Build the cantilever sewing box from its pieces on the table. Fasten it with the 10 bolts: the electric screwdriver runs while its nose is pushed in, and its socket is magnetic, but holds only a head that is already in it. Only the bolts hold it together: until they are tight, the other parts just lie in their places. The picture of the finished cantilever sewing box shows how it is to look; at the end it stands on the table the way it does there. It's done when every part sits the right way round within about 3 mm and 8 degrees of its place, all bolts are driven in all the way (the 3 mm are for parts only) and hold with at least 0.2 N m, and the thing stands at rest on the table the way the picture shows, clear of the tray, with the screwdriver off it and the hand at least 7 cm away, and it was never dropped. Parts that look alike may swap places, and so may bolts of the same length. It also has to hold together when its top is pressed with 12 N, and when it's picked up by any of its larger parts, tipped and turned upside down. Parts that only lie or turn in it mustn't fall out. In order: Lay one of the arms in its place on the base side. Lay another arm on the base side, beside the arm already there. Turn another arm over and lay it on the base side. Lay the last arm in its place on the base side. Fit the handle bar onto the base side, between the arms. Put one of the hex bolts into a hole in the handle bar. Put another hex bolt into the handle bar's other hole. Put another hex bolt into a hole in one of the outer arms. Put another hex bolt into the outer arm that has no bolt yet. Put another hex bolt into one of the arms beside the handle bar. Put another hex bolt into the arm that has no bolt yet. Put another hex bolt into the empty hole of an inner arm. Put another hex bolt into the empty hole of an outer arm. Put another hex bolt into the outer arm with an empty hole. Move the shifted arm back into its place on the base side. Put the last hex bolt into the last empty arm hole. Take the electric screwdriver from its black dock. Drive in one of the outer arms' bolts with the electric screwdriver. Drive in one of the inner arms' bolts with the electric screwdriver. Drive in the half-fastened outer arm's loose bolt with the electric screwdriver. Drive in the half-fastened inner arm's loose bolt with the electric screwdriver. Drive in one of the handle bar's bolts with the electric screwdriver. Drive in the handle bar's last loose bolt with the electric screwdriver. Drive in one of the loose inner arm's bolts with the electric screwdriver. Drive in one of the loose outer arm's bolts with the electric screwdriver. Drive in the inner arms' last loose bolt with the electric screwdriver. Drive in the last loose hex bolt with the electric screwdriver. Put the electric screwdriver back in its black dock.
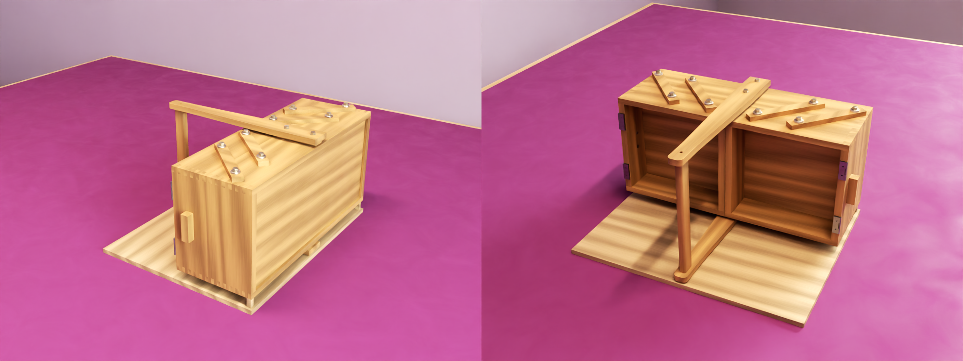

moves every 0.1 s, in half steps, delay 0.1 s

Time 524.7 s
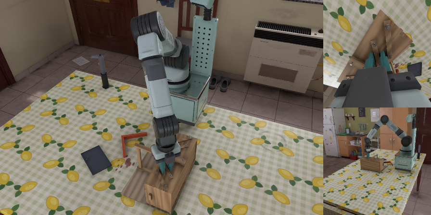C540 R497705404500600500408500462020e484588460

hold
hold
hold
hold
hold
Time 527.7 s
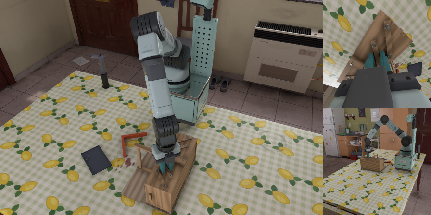C540 R497705404500600500408500462020e484588460

hold
hold
hold
hold
hold
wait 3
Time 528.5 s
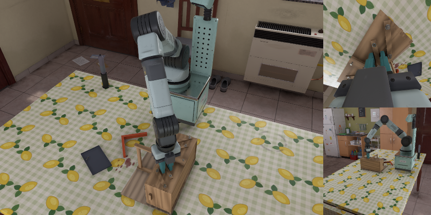C540 R497705404500600500408500462020e484588460

hold
hold
hold
hold
hold
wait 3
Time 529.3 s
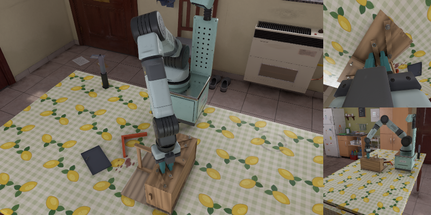C540 R497705404500600500408500462020e484588460

hold
hold
hold
hold
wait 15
R500498500
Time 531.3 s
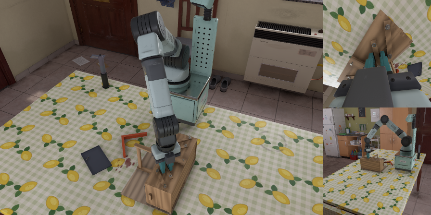C540 R497705404500600500408500462020e484588460

R500494500
R496488500498502501500
R488484503
R476480511496506502500
R464476517493510503500
R447476524491514504503
